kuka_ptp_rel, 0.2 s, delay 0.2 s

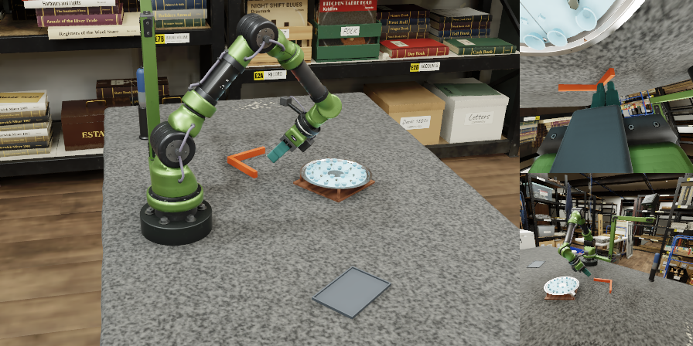R joints -10 36 10 103 5 83 14, 289 215 831, -54 37 -75, -57 -82 0, 6. Camera -90 -1337 1534, 19 88 -43, 98 -21 1

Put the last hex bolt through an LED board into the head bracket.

PTP_REL {A1 -3.69, A2 -3.47, A3 -3.87, A4 1.07, A5 1.03, A6 -6.79, A7 11.76}
GRIP(3.4)
